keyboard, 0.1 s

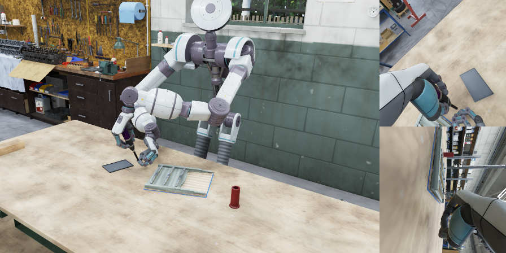R -247 810 1668, -58 53 -62, 63 -18 -75, 0, tips 24 52 133, 28 65 135, 9 55 85. L -299 659 1622, 32 90 30, 65 -44 63, 22, tips 19 -32 152, 34 -71 154, 6 -76 153. Base. Camera 1608, 1 33 94, 100 -3 0

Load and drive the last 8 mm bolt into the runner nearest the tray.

R> middle 0 0 -2 L> x15
